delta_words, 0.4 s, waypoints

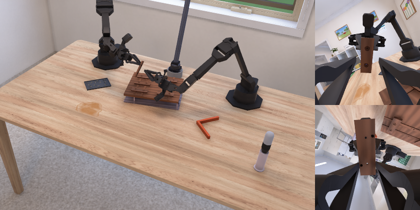R -60 836 1517, 88 26 -40, 24 48 84, 29. L -19 871 1487, -88 -26 41, 25 49 84, 43. Camera 1085, 2 59 81, 100 -4 0

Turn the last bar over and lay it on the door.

R right 0 close 9 L left 33 up 5 away 11 ccw 1
